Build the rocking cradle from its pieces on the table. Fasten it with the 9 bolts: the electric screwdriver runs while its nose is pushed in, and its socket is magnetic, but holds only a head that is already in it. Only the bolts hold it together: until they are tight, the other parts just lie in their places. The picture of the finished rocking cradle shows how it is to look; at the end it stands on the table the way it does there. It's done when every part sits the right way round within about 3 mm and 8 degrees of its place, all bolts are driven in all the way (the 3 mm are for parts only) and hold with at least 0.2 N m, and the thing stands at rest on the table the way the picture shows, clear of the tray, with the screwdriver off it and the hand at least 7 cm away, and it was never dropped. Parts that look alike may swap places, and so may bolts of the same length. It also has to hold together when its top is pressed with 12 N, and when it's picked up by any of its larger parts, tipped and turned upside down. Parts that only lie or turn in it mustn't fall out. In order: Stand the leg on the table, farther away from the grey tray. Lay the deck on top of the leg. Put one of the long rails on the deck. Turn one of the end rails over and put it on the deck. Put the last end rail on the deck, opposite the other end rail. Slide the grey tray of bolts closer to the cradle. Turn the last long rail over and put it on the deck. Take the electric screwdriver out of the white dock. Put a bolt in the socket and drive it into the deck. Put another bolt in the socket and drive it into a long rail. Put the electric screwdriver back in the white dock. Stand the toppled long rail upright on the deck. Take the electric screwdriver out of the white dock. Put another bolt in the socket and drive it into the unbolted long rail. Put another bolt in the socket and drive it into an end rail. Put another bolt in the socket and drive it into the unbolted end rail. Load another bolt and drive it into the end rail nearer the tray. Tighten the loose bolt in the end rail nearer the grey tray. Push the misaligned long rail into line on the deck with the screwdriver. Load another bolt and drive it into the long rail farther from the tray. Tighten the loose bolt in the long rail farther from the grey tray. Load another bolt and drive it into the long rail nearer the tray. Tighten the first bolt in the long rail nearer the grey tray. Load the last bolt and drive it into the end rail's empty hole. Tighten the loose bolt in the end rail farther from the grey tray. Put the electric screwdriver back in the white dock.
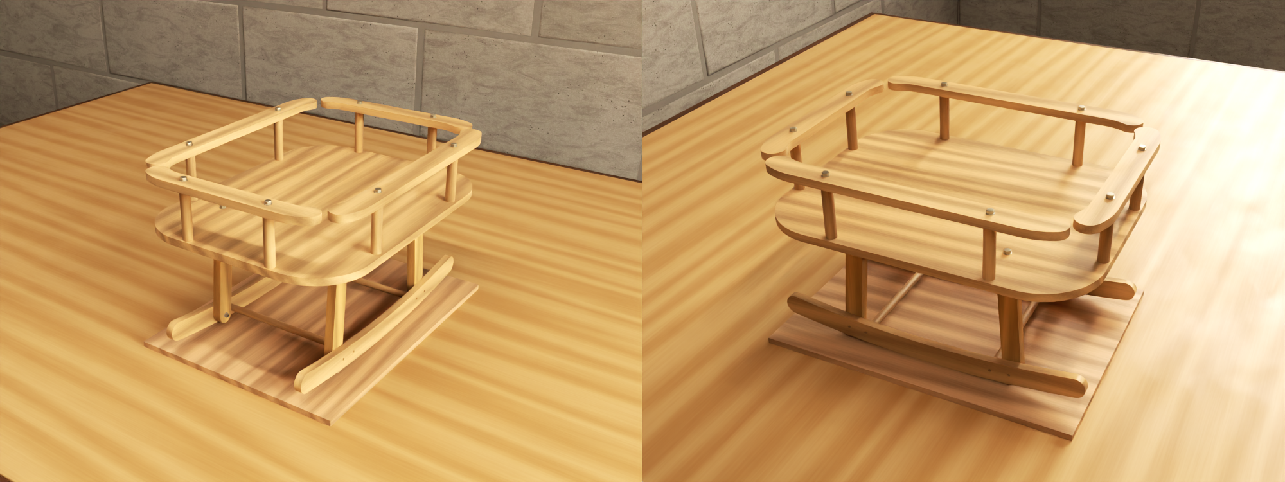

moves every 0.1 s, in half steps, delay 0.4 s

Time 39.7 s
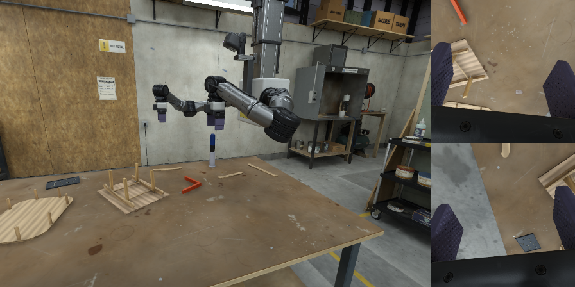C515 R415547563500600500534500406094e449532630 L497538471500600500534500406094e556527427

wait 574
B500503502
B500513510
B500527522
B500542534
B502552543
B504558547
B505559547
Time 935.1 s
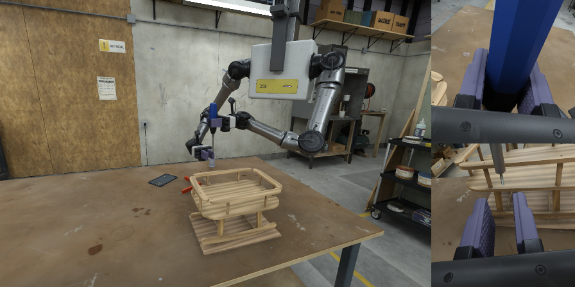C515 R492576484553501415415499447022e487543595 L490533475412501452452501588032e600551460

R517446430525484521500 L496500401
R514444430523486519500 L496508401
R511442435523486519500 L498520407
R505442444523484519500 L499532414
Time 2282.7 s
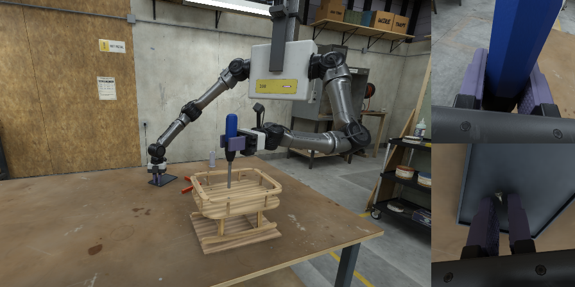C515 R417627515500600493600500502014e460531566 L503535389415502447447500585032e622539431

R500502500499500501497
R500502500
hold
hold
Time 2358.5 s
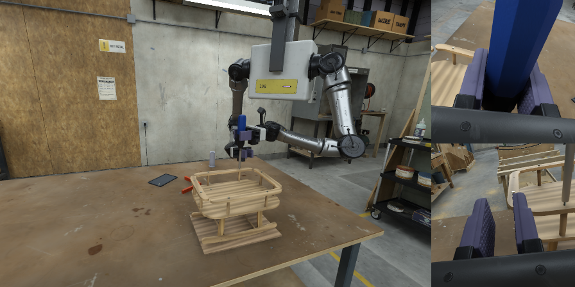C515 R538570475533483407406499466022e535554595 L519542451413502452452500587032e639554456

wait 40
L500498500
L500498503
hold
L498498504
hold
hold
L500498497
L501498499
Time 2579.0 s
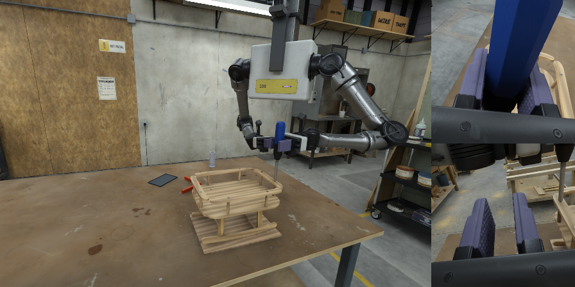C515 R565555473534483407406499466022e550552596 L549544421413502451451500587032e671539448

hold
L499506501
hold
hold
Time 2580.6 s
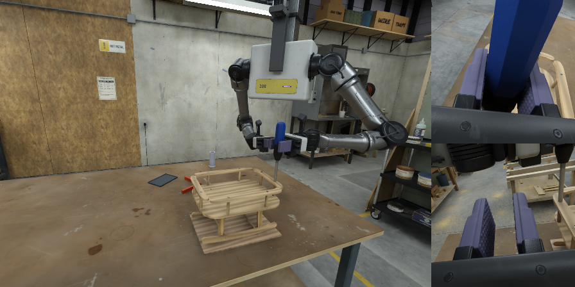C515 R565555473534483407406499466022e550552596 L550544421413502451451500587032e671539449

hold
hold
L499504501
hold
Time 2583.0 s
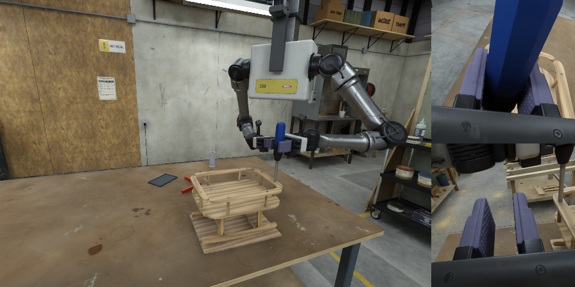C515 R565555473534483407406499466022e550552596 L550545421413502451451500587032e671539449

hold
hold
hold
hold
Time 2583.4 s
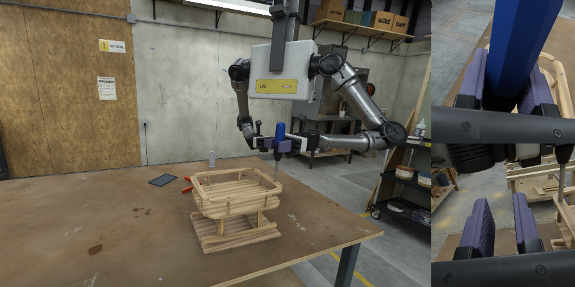C515 R565555473534483407406499466022e550552596 L550545421413502451451500587032e671539449

hold
hold
hold
hold
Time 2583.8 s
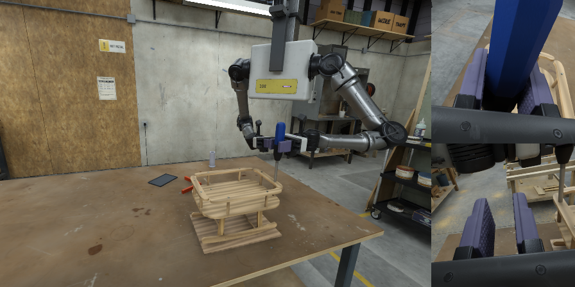C515 R565555473534483407406499466022e550552596 L550545421413502451451500587032e671539449

hold
hold
hold
hold
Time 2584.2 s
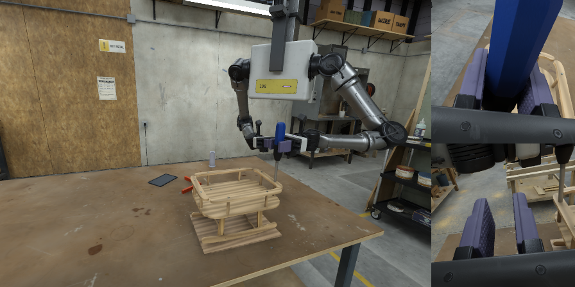C515 R565555473534483407406499466022e550552596 L550545421413502451451500587032e671539449

hold
hold
hold
hold
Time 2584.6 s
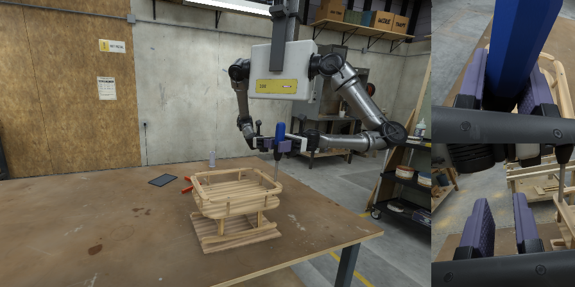C515 R565555473534483407406499466022e550552596 L550545421413502451451500587032e671539449

hold
hold
hold
hold
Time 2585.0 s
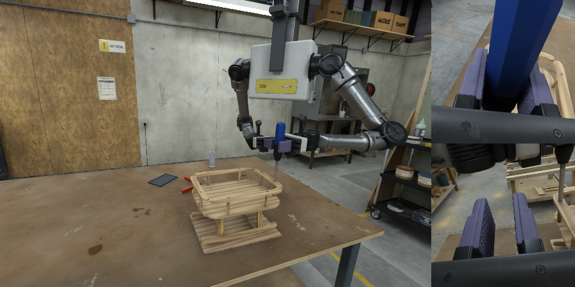C515 R565555473534483407406499466022e550552596 L550545421413502451451500587032e671539449

hold
hold
hold
hold
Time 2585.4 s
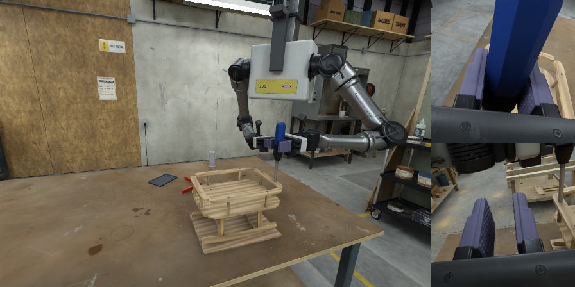C515 R565555473534483407406499466022e550552596 L550545421413502451451500587032e671539449

hold
hold
hold
hold
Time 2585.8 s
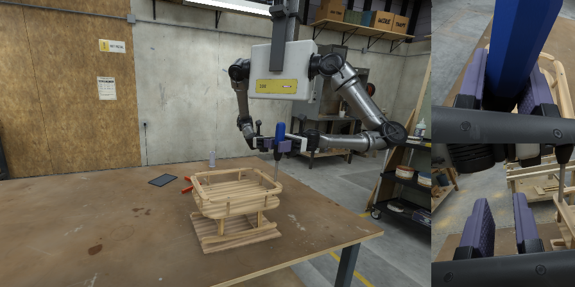C515 R565555473534483407406499466022e550552596 L550545421413502451451500587032e671539449

hold
hold
hold
hold
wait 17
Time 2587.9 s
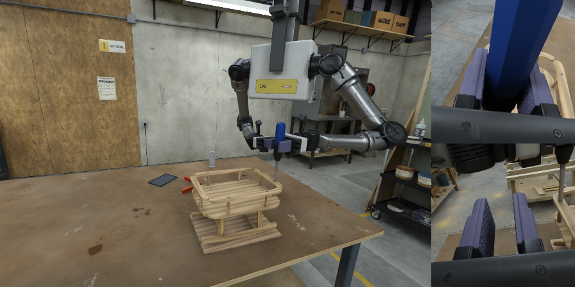C515 R565555473534483407406499466022e550552596 L550545421413502452452500587032e671539449

hold
hold
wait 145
R496508501 L500478500500496500500
R487522501 L499438499500492500500
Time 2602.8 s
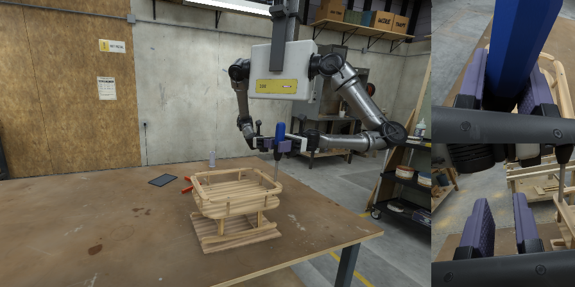C515 R565555473534483407406499466022e550552596 L550545421413502452452500587032e671539449

R482538492 L501432510500492500500
R477552478 L504460528
R478554476 L495486554499502501500
R484542485 L480496576500506503500
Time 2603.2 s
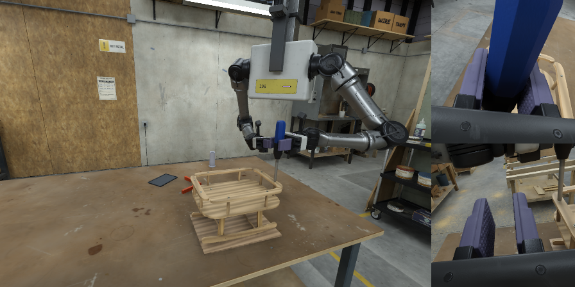C515 R565557473534483407406499466022e550552596 L550542422414502450450500586032e671539448

R489526494 L466502581501506501500
L461514576500506500500
L470526553
L485534525500502500500
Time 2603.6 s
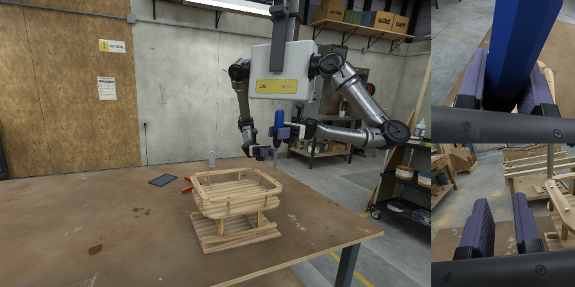C515 R561567469534483407406499466022e551554591 L549534430414502449449500586032e671538446

R500502500 L494526505
L499512499
hold
R500500500
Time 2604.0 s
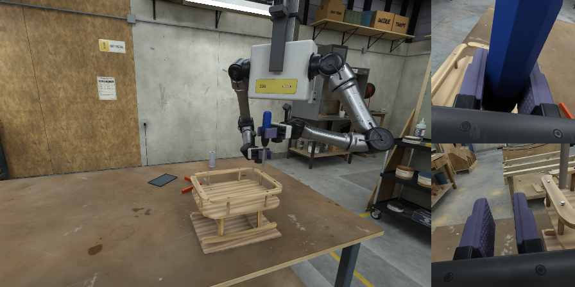C515 R559569469534483407406499466022e551554589 L543537443413502451451500587032e663546453

hold
hold
hold
hold
hold
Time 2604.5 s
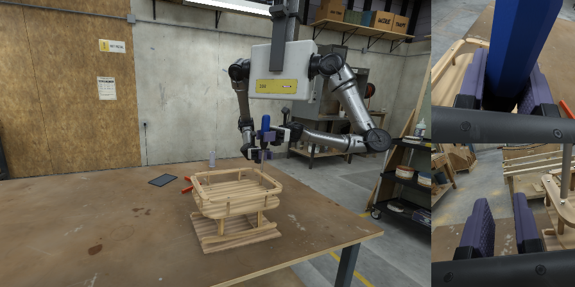C515 R559569469534483407406499466022e551554589 L542541444412502452452500588032e663547455

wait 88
L500500500
L501504501
L501508501
L500508500
L499508499
L500508500
L501510501
hold
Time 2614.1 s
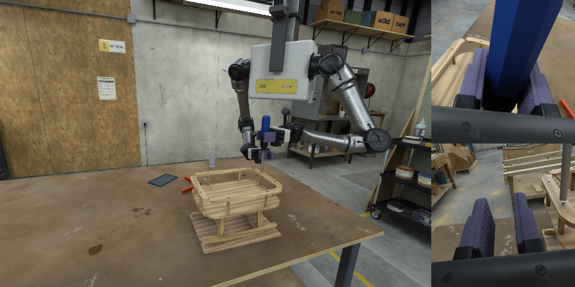C515 R559569469534483407406499466022e551554589 L542541444412502452452500588032e663547456

L500504500
L500504500
L501504501500500500500
hold
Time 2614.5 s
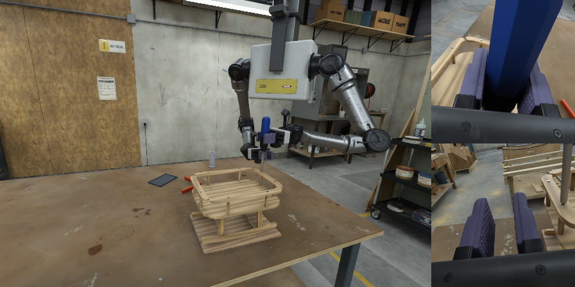C515 R559569469534483407406499466022e551554589 L542543444412501452452500588032e663547457

hold
hold
hold
hold
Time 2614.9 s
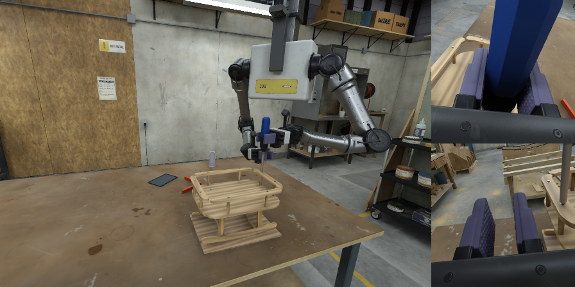C515 R559569469534483407406499466022e551554589 L542543444412501452452500588032e664547456

hold
hold
hold
hold
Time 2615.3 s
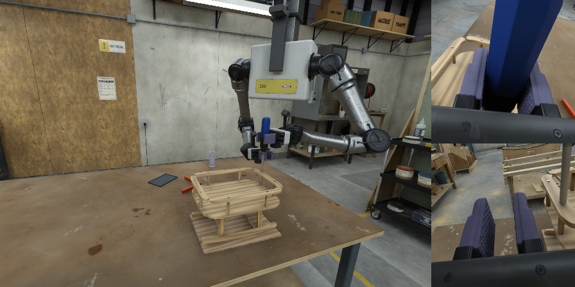C515 R559569469534483407406499466022e551554589 L542543444412501452452500588032e664547457

hold
hold
hold
hold
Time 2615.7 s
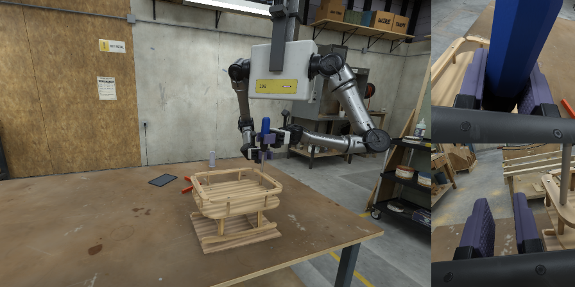C515 R559569469534483407406499466022e551554589 L542543444412501452452500588032e664547457

hold
hold
hold
hold
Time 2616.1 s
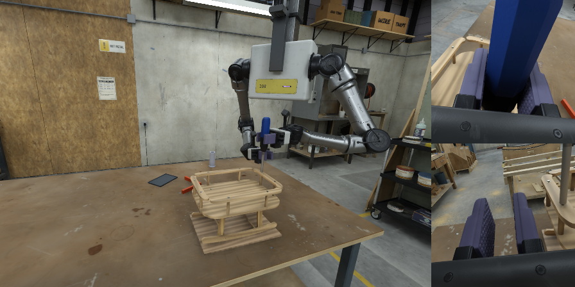C515 R559569469534483407406499466022e551554589 L542543444412501452452500588032e664547457

hold
hold
hold
hold
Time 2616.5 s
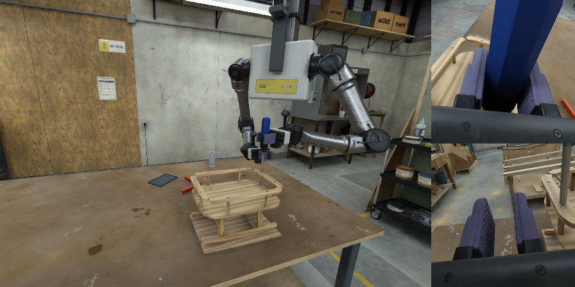C515 R559569469534483407406499466022e551554589 L542543444412501452452500588032e664547457

hold
hold
hold
hold
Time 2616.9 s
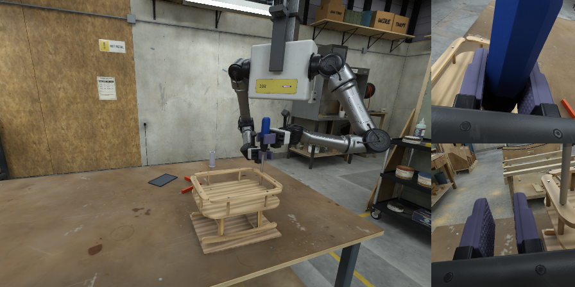C515 R559569469534483407406499466022e551554589 L542543444412501452452500588032e664547457

hold
hold
hold
hold
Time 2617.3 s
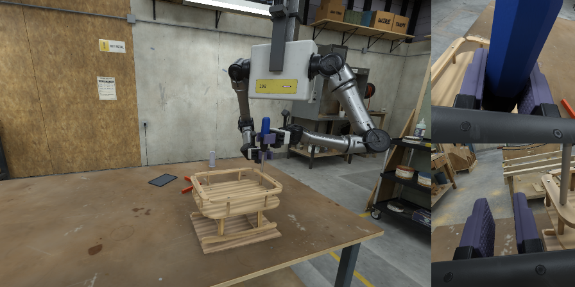C515 R559569469534483407406499466022e551554589 L542543444412501452452500588032e664547457

hold
hold
hold
hold
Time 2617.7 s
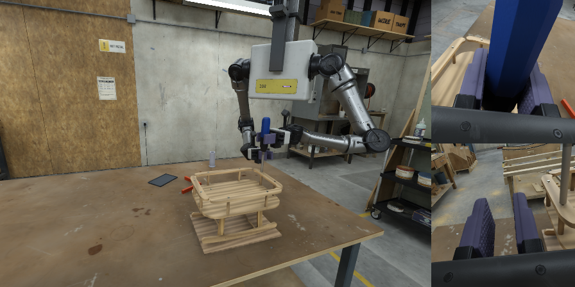C515 R559569469534483407406499466022e551554589 L542543444412501452452500588032e664547457

hold
hold
hold
hold
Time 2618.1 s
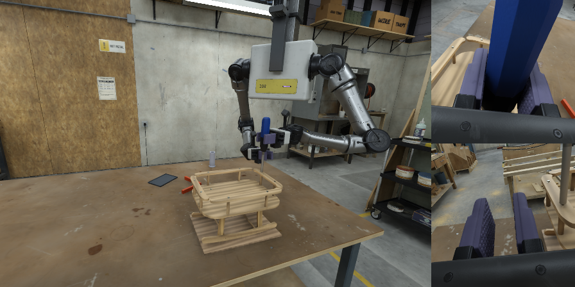C515 R559569469534483407406499466022e551554589 L542543444412501452452500588032e664547457

hold
L501506501
hold
L500506503
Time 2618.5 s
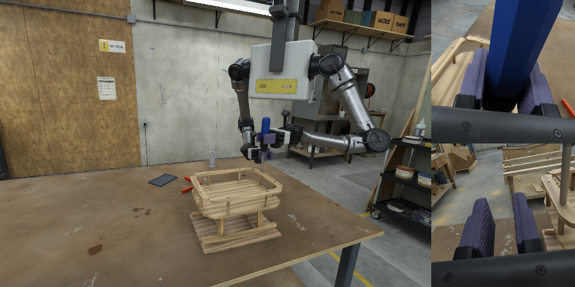C515 R559569469534483407406499466022e551554589 L542543444412501452452500588032e664547457

hold
L501506501
L501506501
hold
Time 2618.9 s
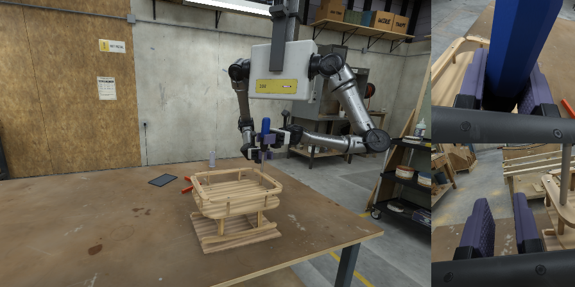C515 R559569469534483407406499466022e551554589 L542543444412501452452500588032e664547457

L499506501
hold
hold
L501506501
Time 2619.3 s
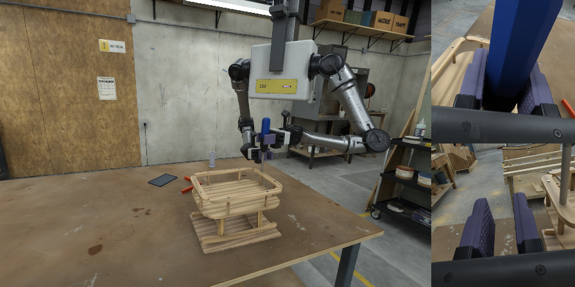C515 R559569469534483407406499466022e551554589 L542543444413501452452501587032e664548457

hold
hold
L500508503
hold
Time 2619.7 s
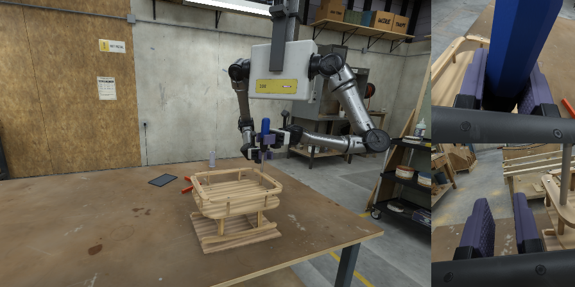C515 R559569469534483407406499466022e551554589 L542544444413501452452501587032e663548457

hold
hold
hold
L501508501
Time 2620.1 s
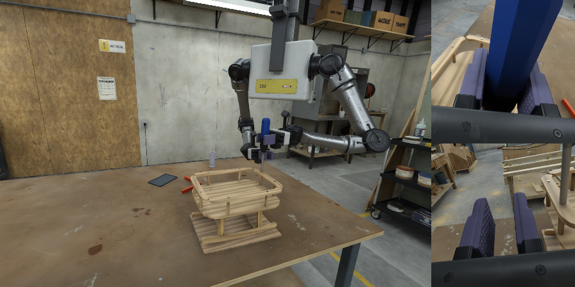C515 R559569469534483407406499466022e551554589 L542544444413501452452501587032e664548457

hold
hold
L499506501
hold
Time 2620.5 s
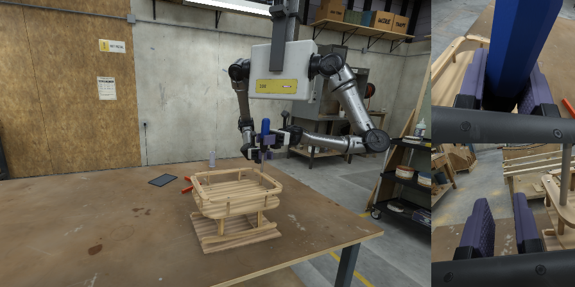C515 R559569469534483407406499466022e551554589 L542544444413501452452501587032e664548457

hold
L500506503
hold
hold
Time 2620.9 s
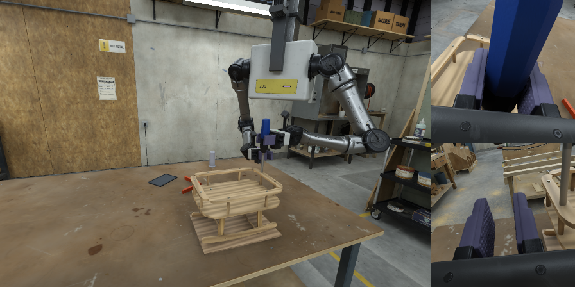C515 R559569469534483407406499466022e551554589 L542544444413501451451501587032e663548458

hold
hold
hold
hold
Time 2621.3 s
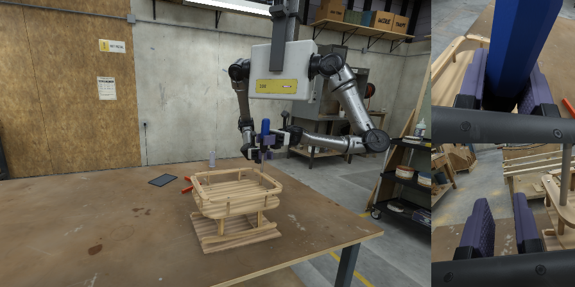C515 R559569469534483407406499466022e551554589 L542544444413501451451501587032e663548457

hold
hold
hold
hold
